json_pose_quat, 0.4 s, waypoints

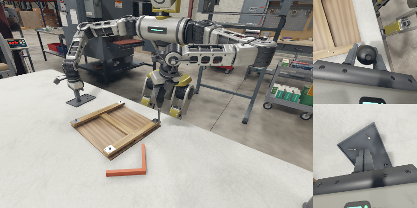R 412 -345 15, 0 0 -100, -17 -99 0, 2. L 309 168 173, -21 -36 -91, -87 50 1, 36. Base. Camera 857 522 481, -73 -49 -48, -58 82 4
{"right": {"position": [0.412, -0.345, 0.015], "rotation": [0.001, -0.996, 0.084, 0.000], "gripper": 0.002}, "left": {"position": [0.309, 0.168, 0.173], "rotation": [0.187, 0.490, -0.845, 0.105], "gripper": 0.036}, "base": [0.000, 0.000, 0.000]}

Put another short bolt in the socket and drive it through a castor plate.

{"right": {"position": [0.412, -0.345, 0.014], "rotation": [0.001, -0.996, 0.084, 0.001], "gripper": 0.000}, "left": {"position": [0.309, 0.168, 0.169], "rotation": [0.188, 0.490, -0.845, 0.107], "gripper": 0.026}}
